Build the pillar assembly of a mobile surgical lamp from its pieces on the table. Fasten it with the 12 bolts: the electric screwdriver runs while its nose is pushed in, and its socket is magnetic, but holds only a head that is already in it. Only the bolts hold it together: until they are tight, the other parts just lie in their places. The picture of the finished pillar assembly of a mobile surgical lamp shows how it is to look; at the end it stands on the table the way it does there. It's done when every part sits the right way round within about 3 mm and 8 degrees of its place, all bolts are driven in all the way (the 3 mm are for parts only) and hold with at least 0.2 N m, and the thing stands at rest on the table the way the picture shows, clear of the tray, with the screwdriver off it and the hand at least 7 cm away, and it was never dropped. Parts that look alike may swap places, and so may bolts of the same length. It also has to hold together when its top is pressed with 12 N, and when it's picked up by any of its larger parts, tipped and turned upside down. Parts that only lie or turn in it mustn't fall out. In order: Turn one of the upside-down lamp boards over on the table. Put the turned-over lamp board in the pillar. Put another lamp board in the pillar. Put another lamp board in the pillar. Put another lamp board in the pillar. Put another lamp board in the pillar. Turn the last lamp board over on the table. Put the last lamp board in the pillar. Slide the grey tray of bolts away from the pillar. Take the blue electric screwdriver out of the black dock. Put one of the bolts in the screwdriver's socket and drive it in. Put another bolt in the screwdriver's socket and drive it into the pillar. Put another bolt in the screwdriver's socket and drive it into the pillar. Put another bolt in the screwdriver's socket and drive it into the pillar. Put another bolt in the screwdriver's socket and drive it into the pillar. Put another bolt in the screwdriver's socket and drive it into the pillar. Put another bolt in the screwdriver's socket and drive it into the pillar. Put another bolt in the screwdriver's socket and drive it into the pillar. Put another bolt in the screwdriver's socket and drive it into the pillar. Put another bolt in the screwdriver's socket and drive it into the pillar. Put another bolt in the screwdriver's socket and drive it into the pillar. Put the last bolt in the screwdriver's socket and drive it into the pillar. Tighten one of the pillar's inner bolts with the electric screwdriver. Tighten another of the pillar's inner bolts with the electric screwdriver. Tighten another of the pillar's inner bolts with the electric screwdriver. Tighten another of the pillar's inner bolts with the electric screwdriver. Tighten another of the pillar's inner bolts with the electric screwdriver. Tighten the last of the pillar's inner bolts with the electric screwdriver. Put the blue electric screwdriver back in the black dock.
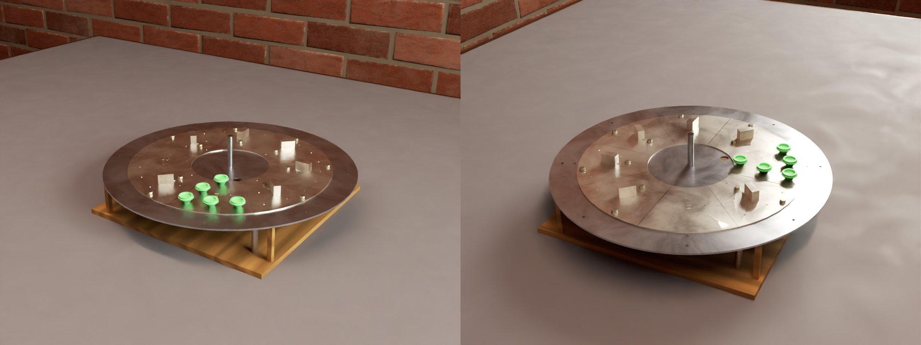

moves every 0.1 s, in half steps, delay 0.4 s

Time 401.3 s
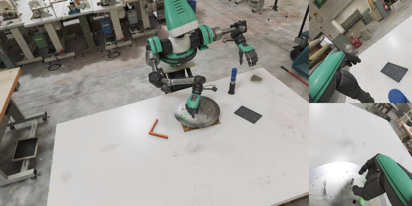C541 R532741492500600498448499415018t515524624i515570625m506543574r490540566l479539560e472715557 L626701557509593464480537590088t515506624i521406625m504401625r488400622l472400604e646686675

R433446529487470506500 L536554540537546495500t500488500i500512500m500512500r500512500l500515501
R432444530485470504500 L533554540536546493500t500490500i500510500m500512500r500512500l500512500
R433442529484470503500e403478533 L533556540536546491500t500491500i500505500m500511500r500511500l500512500
R433442529487468503500 L532562541537546485500t500491500i500503500m500505500r500505500l500505500
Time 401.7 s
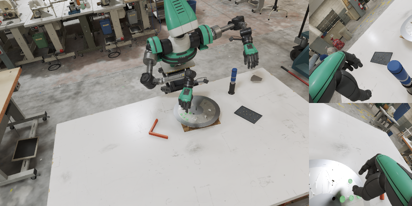C541 R521732496498600490462490408018t515524624i515570625m506543574r490540566l479539560e458716558 L632708564503598481503519598060t515492624i521420625m504415625r488414622l472408608e644682679

R433442529487468503500 L530568540534546482500t500497500i500501500m500503500r500503500l500505500
R432446530486470501500 L532576539532546479500t500497500
R432446533486470499500 L532580541531544477500t501497499i500502499m500502499
R434448534486470499500 L530580540527540480500t501492498i500505499m500503499
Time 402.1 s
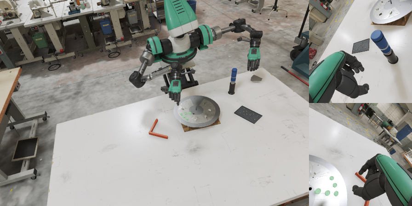C541 R507720502499598478484478404018t515524624i515570625m506543574r490540566l479539560e438713563 L640720573506600506536492593032t515479624i521433625m504430625r488430622l473426609e646687674

R439452530486472499500 L528576537522532482500t501490498i500506499m500504499
R448460525489476499500 L523568531517524486500
R461468519492482499500 L514552517511516491500t499505502i500496501m500498501
R473476512494488499500 L505538506t499508502i500494501
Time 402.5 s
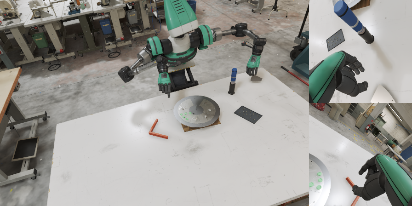C541 R491707509505594466509466406018t515524624i515570625m506543574r490540566l479539560e412704582 L648738584528593526563462568023t515472624i521435625m504434625r488433622l473431609e648694668

R485488504 L500522500
R496496501500498497500 L500506500500500500500
hold
hold
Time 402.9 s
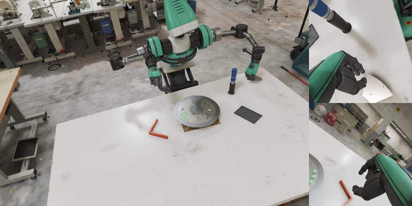C541 R482700514510591460523459412018t515524624i515570625m506543574r490540566l479539560e402693596 L652751589539587530569451553013t516466623i521439624m504436624r488433622l473431609e648695668

hold
hold
hold
hold
